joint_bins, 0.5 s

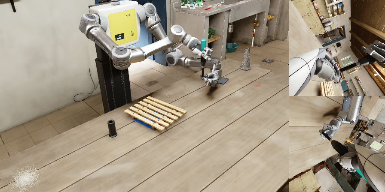R joints 70 17 -66 93 19 -63 -42, 748 139 329, 96 -11 -25, -3 87 -49, 0, tips 25 83 120, 25 78 91, 6 49 78, -12 46 76. L joints 28 12 16 69 105 -74 16, 692 163 176, -19 -94 28, -98 20 3, 0, tips 19 -44 122, 20 -57 123, 7 -49 67, -11 -46 61. Torso joints 747. Base. Camera 1603 -912 876, -71 50 -50, 61 79 -7

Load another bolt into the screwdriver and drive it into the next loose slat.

129 127 128 125 129 129 127 0 128 128 128 128 128 128 128 128 128 128 128 128 128 128 128 128 128 128 128 0 128 128 128 128 128 128 128 128 128 128 128 128 128 128 128 128
